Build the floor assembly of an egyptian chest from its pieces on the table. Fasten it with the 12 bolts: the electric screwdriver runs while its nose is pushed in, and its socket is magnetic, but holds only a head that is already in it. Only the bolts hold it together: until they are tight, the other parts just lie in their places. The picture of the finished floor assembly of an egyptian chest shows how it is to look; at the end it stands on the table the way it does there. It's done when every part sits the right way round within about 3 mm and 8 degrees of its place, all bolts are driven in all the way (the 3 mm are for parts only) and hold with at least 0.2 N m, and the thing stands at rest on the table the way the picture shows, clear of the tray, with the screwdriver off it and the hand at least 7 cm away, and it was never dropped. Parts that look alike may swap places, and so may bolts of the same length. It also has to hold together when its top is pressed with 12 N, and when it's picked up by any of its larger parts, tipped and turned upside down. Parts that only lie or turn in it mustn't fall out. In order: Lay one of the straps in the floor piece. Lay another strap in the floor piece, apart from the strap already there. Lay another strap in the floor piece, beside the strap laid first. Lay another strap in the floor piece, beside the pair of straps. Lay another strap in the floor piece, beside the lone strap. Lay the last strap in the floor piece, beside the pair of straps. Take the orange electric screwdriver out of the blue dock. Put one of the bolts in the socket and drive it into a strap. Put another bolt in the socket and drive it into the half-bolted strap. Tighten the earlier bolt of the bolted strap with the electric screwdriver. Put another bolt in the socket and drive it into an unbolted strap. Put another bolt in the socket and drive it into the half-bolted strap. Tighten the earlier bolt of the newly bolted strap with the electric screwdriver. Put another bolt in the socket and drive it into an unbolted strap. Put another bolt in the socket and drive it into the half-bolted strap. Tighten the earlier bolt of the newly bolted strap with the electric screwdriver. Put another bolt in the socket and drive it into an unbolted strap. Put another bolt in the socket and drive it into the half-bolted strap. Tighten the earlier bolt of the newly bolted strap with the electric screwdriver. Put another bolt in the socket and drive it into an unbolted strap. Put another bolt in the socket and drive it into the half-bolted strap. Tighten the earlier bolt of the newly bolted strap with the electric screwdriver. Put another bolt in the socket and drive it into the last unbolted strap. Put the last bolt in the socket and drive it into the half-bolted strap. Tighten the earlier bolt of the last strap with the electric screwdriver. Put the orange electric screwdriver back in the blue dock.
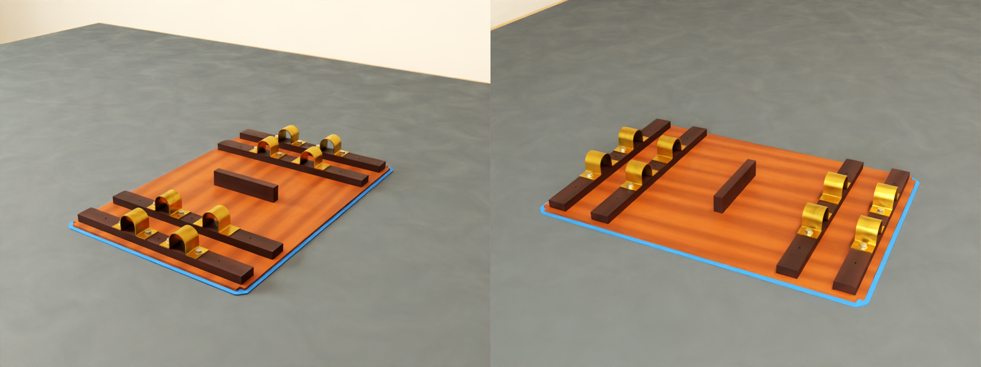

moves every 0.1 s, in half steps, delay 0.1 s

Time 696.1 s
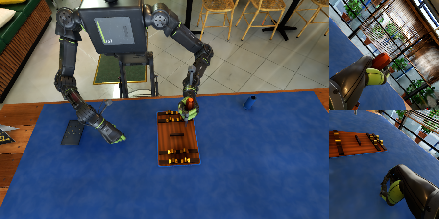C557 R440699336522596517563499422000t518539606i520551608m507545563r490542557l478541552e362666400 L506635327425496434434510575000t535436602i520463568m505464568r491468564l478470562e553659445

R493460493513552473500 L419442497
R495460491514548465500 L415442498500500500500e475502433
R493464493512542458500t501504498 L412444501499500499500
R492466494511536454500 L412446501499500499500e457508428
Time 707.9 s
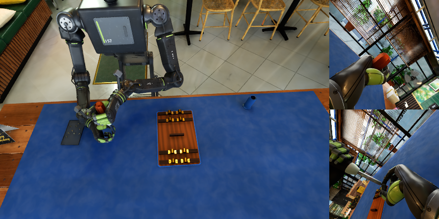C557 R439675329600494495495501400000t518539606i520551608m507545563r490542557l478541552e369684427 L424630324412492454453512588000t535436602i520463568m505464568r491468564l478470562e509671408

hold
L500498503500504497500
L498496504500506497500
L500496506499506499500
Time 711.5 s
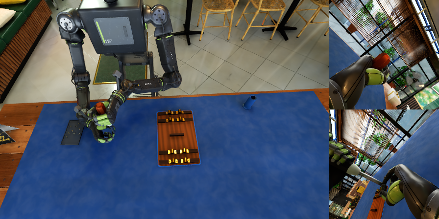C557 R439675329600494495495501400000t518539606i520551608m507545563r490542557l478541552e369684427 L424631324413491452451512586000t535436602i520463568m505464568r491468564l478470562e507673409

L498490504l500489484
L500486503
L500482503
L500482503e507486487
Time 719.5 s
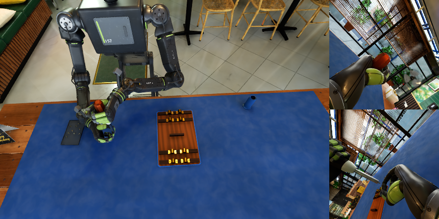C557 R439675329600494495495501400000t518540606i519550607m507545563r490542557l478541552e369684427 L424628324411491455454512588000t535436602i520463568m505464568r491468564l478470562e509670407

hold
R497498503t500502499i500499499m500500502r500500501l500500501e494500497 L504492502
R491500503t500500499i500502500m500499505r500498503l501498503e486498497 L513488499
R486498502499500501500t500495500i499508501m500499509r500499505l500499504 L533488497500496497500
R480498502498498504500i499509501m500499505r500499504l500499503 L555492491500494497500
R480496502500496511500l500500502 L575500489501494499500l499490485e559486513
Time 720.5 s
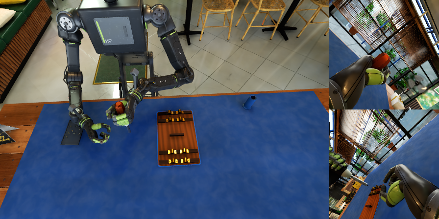C557 R433675329600507499499500400001t518535606i518560608m506543572r490541563l478540557e358680424 L446628321414493449448512585000t535436602i520463568m505464568r491468564l478470562e525667412

R486492500498490532500r500500502 L593522522501490499500
R486494500499490531500l500500501 L587524533501492499500e555498566
R487492501499492531500 L582528540501492499500
R490494501501494524500 L578532547500492497500
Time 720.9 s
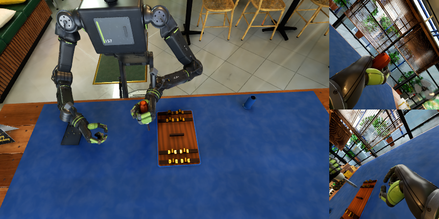C557 R430675328595530506507500400001t518535606i518560608m506543574r490541565l479540559e348672417 L466633325418494443443511582000t535436602i520463568m505464568r491468564l478470562e538667425

R493496501500496514500e485478481 L574534554502492496500m500490489
R496496501498498507500 L568536563503492497500i502490490l500489485e514512602
R499496501498498504500 L561536567501492499500
L555540566500492500500
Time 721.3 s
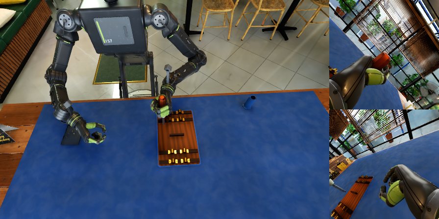C557 R428675328590542509510501400001t518535606i518560608m506543574r490541566l479540559e344667414 L483641336421496439439511578000t535436602i520463568m506464568r491468564l478470562e545668445

L547540561501492499500
L533540546i501490490
L519538529m500490490
L508530514500498500500
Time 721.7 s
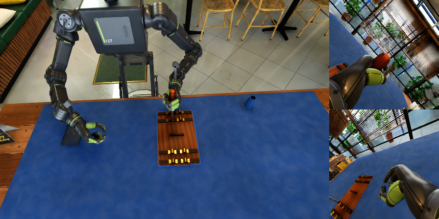C557 R428675329590543510511500401001t518535606i518560608m506543574r490541566l479540559e344667413 L494651349424497435435510575000t535436602i520463568m506464568r491468564l478470562e540671468

L500516506
L497506503
L499502501
L500500503
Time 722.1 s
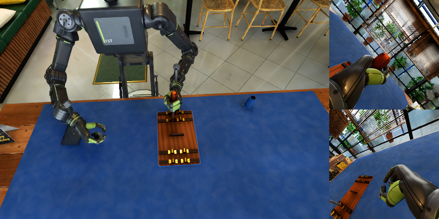C557 R428675328590543510511500401001t518535606i518560608m506543574r490541566l479540559e344667413 L494655350425496434434510574000t535436602i520463568m506464568r491468564l478470562e537673470

hold
Li501490489
hold
hold
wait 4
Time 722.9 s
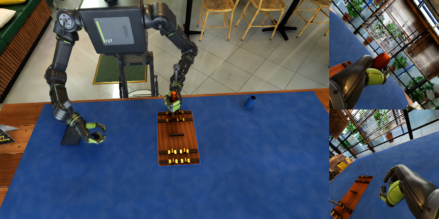C557 R428675328590543510511500401001t518535606i518560608m506543574r490541566l479540559e344667413 L494655350425496434434510574000t535436602i520463568m506464568r491468564l478470562e537673470

Lr499489488
Lm499490490
hold
hold
Ll499490484
hold
Lm500490490
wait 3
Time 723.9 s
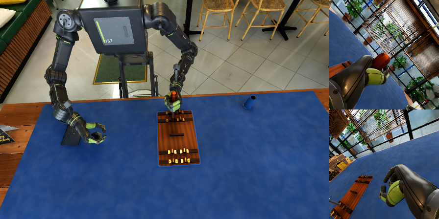C557 R428675328590543510511500401001t518535606i518560608m506543574r490541566l479540559e344667413 L494655350425496434434510574000t535436602i520463568m505464568r491468564l478470562e537673470

Lr498488489
hold
hold
Ll500489484
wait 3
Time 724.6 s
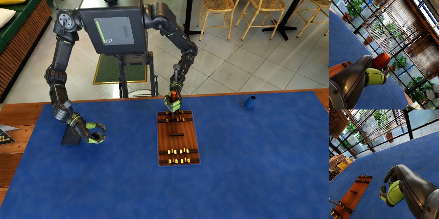C557 R428675328590543510511500401001t518535606i518560608m506543574r490541566l479540559e344667413 L494655350425496434434510574000t535436602i520463568m505464568r491468564l478470562e537673470

hold
hold
Lr499488489
hold
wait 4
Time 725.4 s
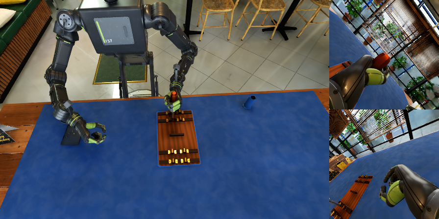C557 R428675328590543510511500401001t518535606i518560608m506543574r490541566l479540559e344667413 L494655350425496434434510574000t535436602i520463568m505464568r491468564l478470562e537673470

hold
hold
Lm500490491l500489485
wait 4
Lm500490490
hold
hold
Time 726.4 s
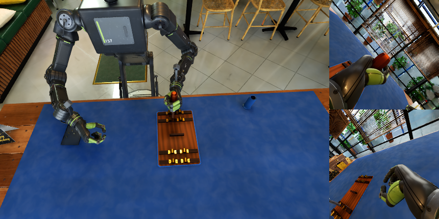C557 R428675328590543510511500401001t518535606i518560608m506543574r490541566l479540559e344667413 L494655350425496434434510574000t535436602i520463568m506464568r491468564l479470562e537673470

hold
Ll499490484
hold
hold
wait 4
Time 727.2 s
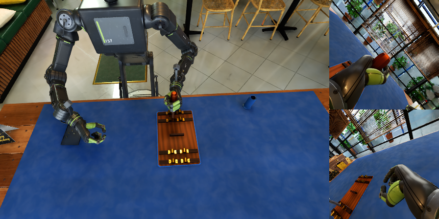C557 R428675328590543510511500401001t518535606i518560608m506543574r490541566l479540559e344667413 L494655350425496434434510574000t535436602i520463568m506464568r491468564l478470562e537673470

hold
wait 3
L499498501
L499500501
L499504501
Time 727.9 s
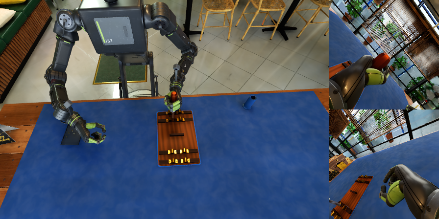C557 R428675328590543510511500401001t518535606i518560608m506543574r490541566l479540559e344667413 L494655350425496434434510574000t535436602i520463568m506464568r491468564l478470562e537673470

L500506503
L498508504
L498508504
L499510501
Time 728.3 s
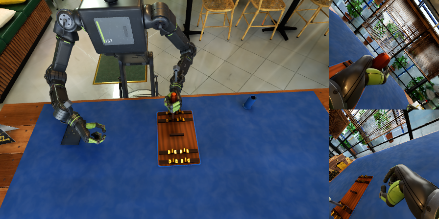C557 R428675328590543510511500401001t518535606i518560608m506543574r490541566l479540559e344667413 L494657350425496434434510574000t535436602i520463568m506464568r491468564l478470562e535674471

L500510500
L499506501
L499502501
L500502500
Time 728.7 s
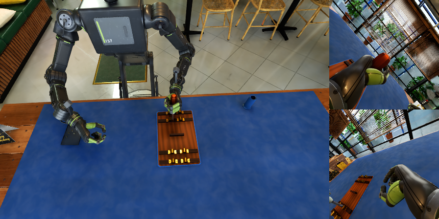C557 R428675328590543510511500401001t518535606i518560608m506543574r490541566l479540559e344667413 L494660350425496434434510574000t535436602i520463568m506464568r491468564l478470562e533675472

Lm499490489
L500500503
hold
L498498504
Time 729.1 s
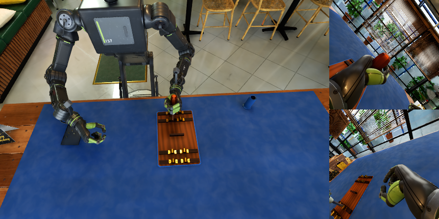C557 R428675328590543510511500401001t518535606i518560608m506543574r490541566l479540559e344667413 L494660350425496434434511574000t535436602i520463568m505464568r491468564l478470562e532676472

Ll500489484
L497500503m500490490
hold
L497498500
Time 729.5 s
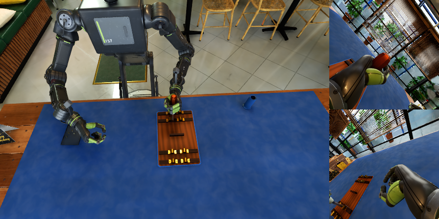C557 R428675328590543510511500401001t518535606i518560608m506543574r490541566l479540559e344667413 L494661350425496434434510574000t535436602i520463568m505464568r491468564l479470562e532676472

hold
hold
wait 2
L500498503r498489488
L501498504
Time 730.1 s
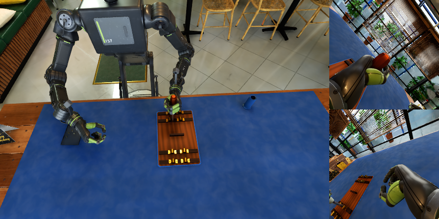C557 R428675328590543510511500401001t518535606i518560608m506543574r490541566l479540559e344667413 L494661350425496434434510574000t535436602i520463568m505464568r491468564l479470562e532676472

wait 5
Lm500490490
hold
Lr499488489
Li500490489
hold
hold
Li501490489
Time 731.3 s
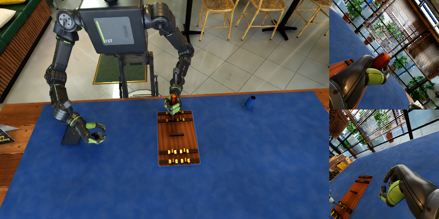C557 R428675328590543510511500401001t518535606i518560608m506543574r490541566l479540559e344667413 L494661350425496434434510574000t535436602i520463568m505464568r491468564l478470562e532676472

hold
hold
Ll499490485
hold
hold
Li502490489
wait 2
L500498500
hold
L500498500
L501498501
L500498503
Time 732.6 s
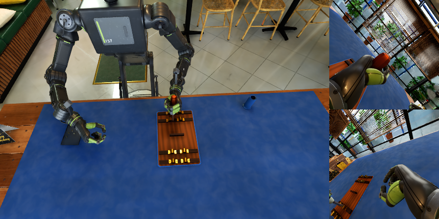C557 R428675328590543510511500401001t518535606i518560608m506543574r490541566l479540559e344667413 L494661350425496434434510574000t535436602i520463568m505464568r491468564l478470562e532676472

L500498506l500489484
hold
L498498504
L497498503
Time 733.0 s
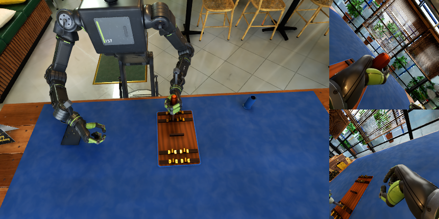C557 R428675328590543510511500401001t518535606i518560608m506543574r490541566l479540559e344667413 L495661350425496434434510574000t535436602i520463568m506464568r491468564l478470562e532676472

L496498501
L497498500
L500498500
L501498499
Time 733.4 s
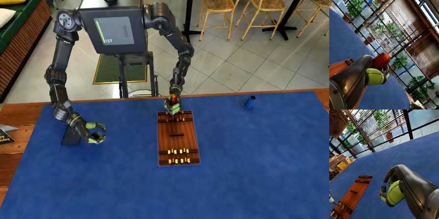C557 R428675328590543510511500401001t518535606i518560608m506543574r490541566l479540559e344667413 L494661350425496434434511574000t535436602i520463568m506464568r491468564l478470562e532676472

L503500500
hold
L500498503i501490489
L500498503
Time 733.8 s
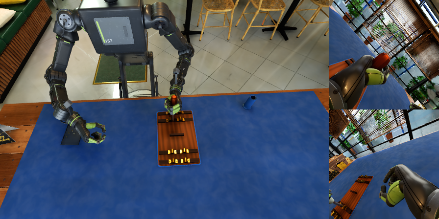C557 R428675328590543510511500401001t518535606i518560608m506543574r490541566l479540559e344667413 L494662350425496434434510574000t535436602i520463568m506464568r491468564l479470562e532676472

hold
hold
L499500501m500490491
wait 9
Lm499490490
hold
hold
Ll499490485
Lm500490490
hold
L500504500
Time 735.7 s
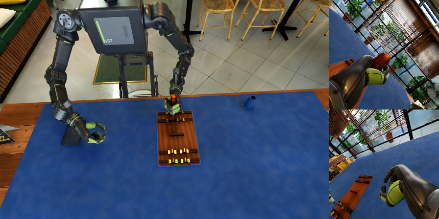C557 R428675328590543510511500401001t518535606i518560608m506543574r490541566l479540559e344667413 L494662350425497434434511574000t535436602i520463568m505464568r491468564l478470562e532676472

L500506500
L500506500
L500508500
L500508500
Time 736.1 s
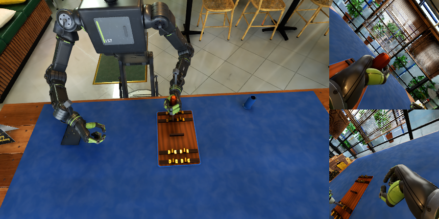C557 R428675329590543510511500401001t518535606i518560608m506543574r490541566l479540559e344667413 L494662350425497434434511575000t535436602i520463568m505464568r491468564l478470562e532676472

hold
hold
hold
hold
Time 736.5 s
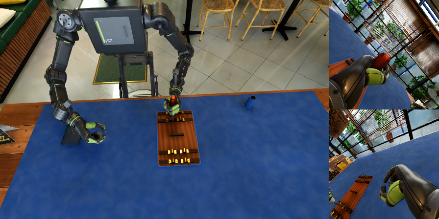C557 R428675329590543510511500401001t518535606i518560608m506543574r490541566l479540559e344667413 L494663350425498434434511575000t535436602i520463568m505464568r491468564l478470562e531676472

hold
Ll500489484
hold
hold
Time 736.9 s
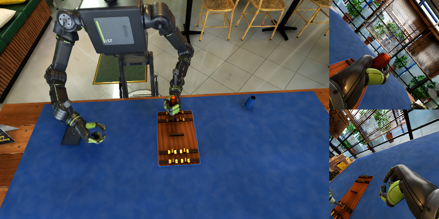C557 R428675329590543510511500401001t518535606i518560608m506543574r490541566l479540559e344667413 L494663350425498434434511575000t535436602i520463568m505464568r491468564l479470562e531676472

hold
L503502500
L503498500
L503496503
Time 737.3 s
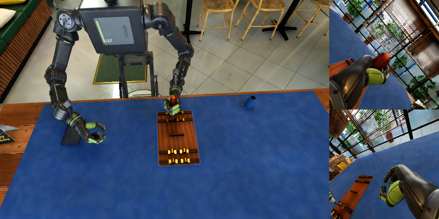C557 R428675329590543510511500401001t518535606i518560608m506543574r490541566l479540559e344667413 L494663350425497434434511575000t535436602i520463568m505464568r491468564l479470562e531676472

hold
L501498501
hold
hold
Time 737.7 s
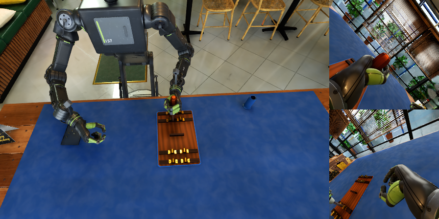C557 R428675328590543510511500401001t518535606i518560608m506543574r490541566l479540559e344667413 L494662350425497434434510574000t535436602i520463568m505464568r491468564l479470562e532676472

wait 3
Lm500490489
hold
hold
Li500490490r498489489
hold
hold
Ll499490485
hold
Li501490489
hold
Rt500497501i500502500 Lm500490490
R490500504500496500500t499490501i498509500 L501500501
R474504505501488501500t499493501i499504500 L503500500500496500500i502490490
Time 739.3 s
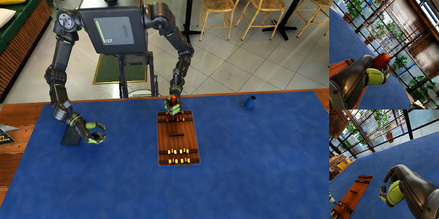C557 R427675329590543511512500401006t518531607i518563608m506543574r490541566l479540559e344667413 L494662350425497434434510575000t535436602i519463568m506464568r491468564l478470562e532676472

R449512510501478504500t499489501i498511500 L503498500500492500500
R426516515498468507500t499491501i499507500 L503496500499492499500
R410520519497464511500t498488501i498512501 L503490500499494499500
R403518520497462514500t499492506i499512510 L501482501500496500500
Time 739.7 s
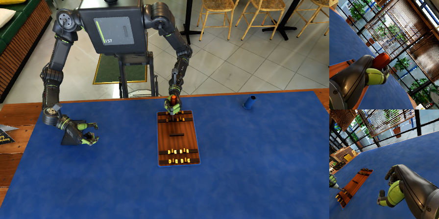C557 R412679332583548529532501405025t516519608i516574608m506543574r490541566l479540559e340663412 L495662349429497430430510571000t535436602i520463568m506464568r490468564l478470562e528678472

R405518522495464518500t499493505i499510508 L501472501m499490490
R405518524491466522500t500492511i500514513 L500472503
R403518526488470528500t500488512i500508509 L500476503r499488489
R405518524486474532500t500489510 L500484503i501490489
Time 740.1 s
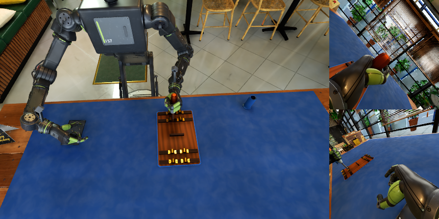C557 R394683337568560543552502415043t515509618i515590622m506543574r490541566l479540559e336658410 L495658349429496430430510570000t535436602i520463568m505464568r490468564l478470562e531677472

R405520524482476536500t502494504i500501502 L500488503l500489484
R407518527478478540500t501498501 Lm500490490
R409518529475482546500t499500500 L501494501
R410518530473486547500
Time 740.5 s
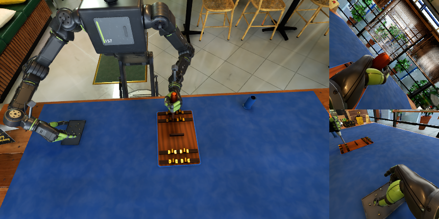C557 R369690343536584540565509424052t516501625i515593626m506543574r490541566l479540559e326650414 L495656349429496430430510571000t535436602i520463568m505464568r491468564l478470562e532676471

R423520526475490540500
R440520521478492535500e464474540
R463518513485494522500
R484514507494498511500
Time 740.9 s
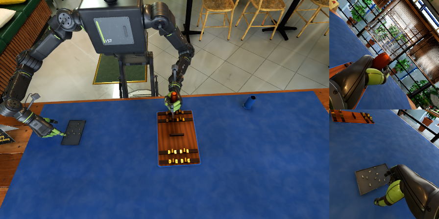C557 R354695347511596527567514427052t515501625i515593626m506543574r490541566l479540559e318645422 L495656349429496430430510571000t535436602i520463568m505464568r491468564l478470562e532676471

R497508503
R500504500499500501500
hold
R501498501 L500498503
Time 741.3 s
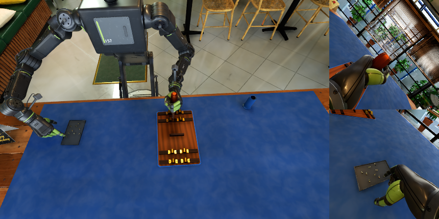C557 R354696347509596526567514427052t515501625i515593626m506543574r490541566l479540559e318645423 L495656349429496430430510570000t535436602i520463568m505464568r491468564l478470562e532676471

hold
hold
Lm500490490
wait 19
Ll499489485
hold
hold
hold
hold
hold
hold
Li501491489r499489488
hold
hold
hold
hold
hold
Lm500490491
hold
hold
hold
hold
hold
Lm500490490r499488489
hold
hold
hold
hold
hold
Lr498489489
hold
hold
hold
Ll500489484
hold
Lm499490490
hold
hold
hold
hold
Li502490490m500490490
hold
hold
Ll499490484
hold
hold
Lr499488489
Li501490489
hold
hold
hold
hold
hold
hold
Ll500489484
hold
hold
hold
hold
Lm500490489
hold
Li501490489
hold
hold
hold
hold
hold
hold
Lm500490490
hold
Lr499489488
R500500500
R497506497
R494512494
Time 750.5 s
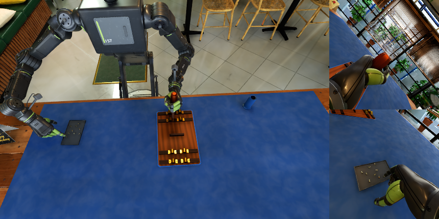C557 R353697347509596527567514427052t515501625i515593626m506543574r490541566l479540559e318645423 L495656349429496430430510570000t535436602i520463568m506464568r491468564l478470562e532676471

R494516494
R496514498
R499508501
R503502506
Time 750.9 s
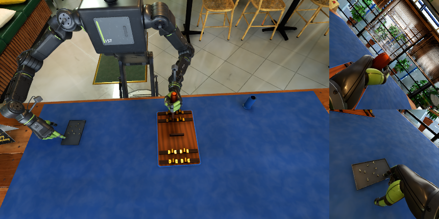C557 R352700345509596527567514427052t515501625i515593626m506543574r490541566l479540559e319647422 L495656349429496430430510570000t535436602i520463568m506464568r491468564l478470562e532676471

R508500512
R510498513
R511498512
R511498509 Lr498488489
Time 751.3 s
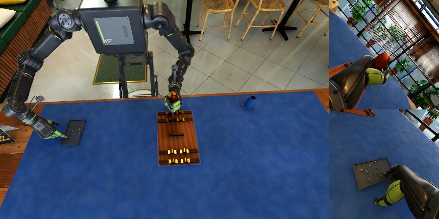C557 R354700347509596526567514427052t515501625i515593626m506543574r490541566l479540559e318647424 L495656349429496430430510570000t535436602i520463568m506464568r491468564l478470562e532676471

R511498506
R511496503
R510498502
R506494500t501504498i500493495
